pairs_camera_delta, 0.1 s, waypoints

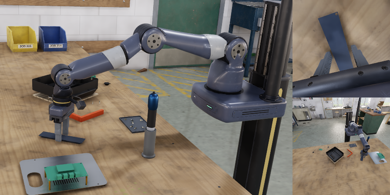R -304 134 1487, -8 94 34, -23 31 -92, 50. Base. Camera 664, 8 -94 -33

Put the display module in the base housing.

position x=+0 y=+0 z=-1 rotation rx=+0.0 ry=+0.2 rz=-0.5 grip=-40 | base forward=+0 left=-1 turn_left=+0.0
